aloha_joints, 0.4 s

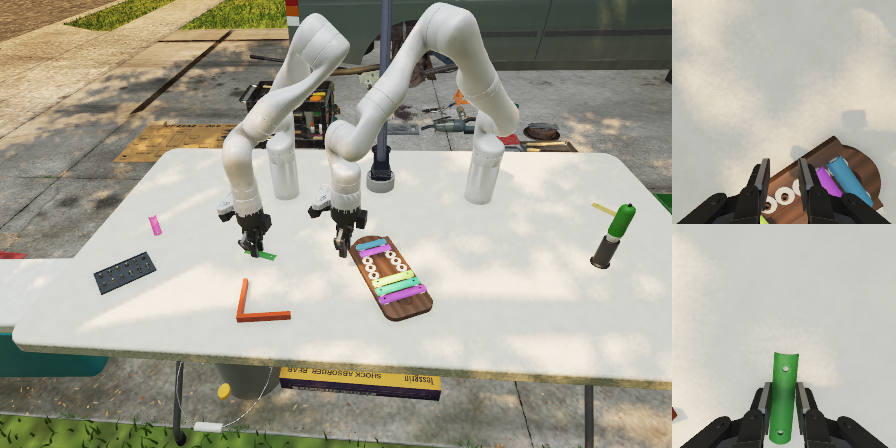R joints 37 48 62 133 -69 44 -27, 376 -358 25, 0 0 -100, -97 23 0, 24. L joints 45 46 -7 81 4 52 -130, 422 -97 83, -1 -3 -100, -98 20 0, 28. Camera 1208 -29 790, -78 -9 -62, -9 100 -3
[0.785, 0.805, -0.115, 1.408, 0.067, 0.912, -2.272, 0.33, 0.643, 0.844, 1.078, 2.315, -1.211, 0.776, -0.470, 0.28]

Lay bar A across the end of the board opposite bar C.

[0.785, 0.805, -0.115, 1.408, 0.067, 0.912, -2.273, 0.33, 0.627, 0.792, 1.108, 2.330, -1.149, 0.785, -0.440, 0.32]
